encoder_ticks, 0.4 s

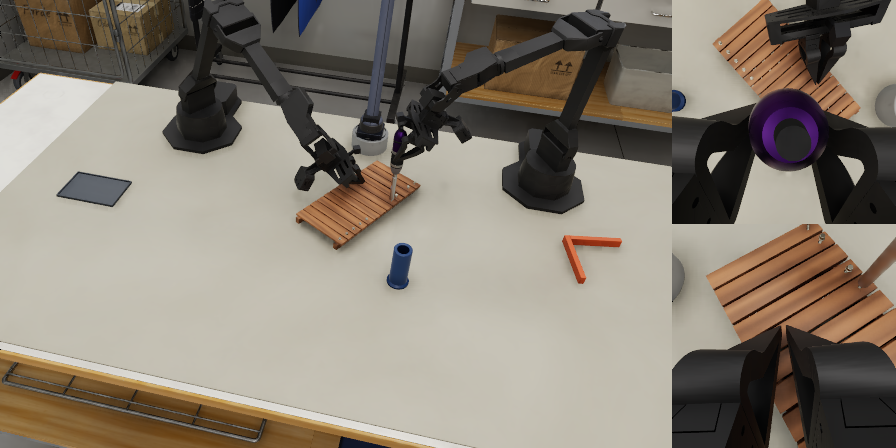R joints 60 25 102 53 44 -97, 204 8 35, -32 55 -77, 86 50 0, 4. L joints 61 -3 110 8 48 -19, 245 94 161, 12 -43 -90, -97 -26 0, 29. Camera 1261 138 887, -72 -12 -69, -21 98 4
2733,2337,3208,2653,2548,944,4,2740,2014,3299,2143,2590,1835,29

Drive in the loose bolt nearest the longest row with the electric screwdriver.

2733,2337,3207,2653,2548,944,4,2740,2014,3299,2143,2590,1834,25
